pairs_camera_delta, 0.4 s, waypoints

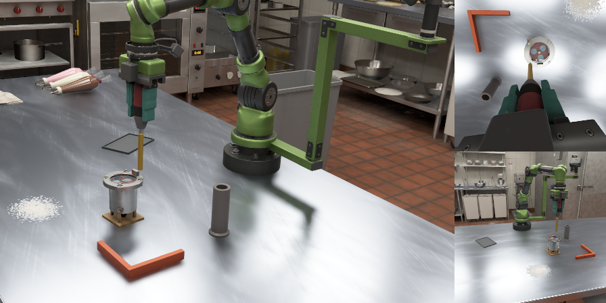R -188 -84 1281, -7 93 35, -77 -28 58, 36. Camera 657, 6 -93 -36

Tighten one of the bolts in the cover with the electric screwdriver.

position x=-2 y=+2 z=+2 rotation rx=-0.1 ry=+0.2 rz=+0.1 grip=-10
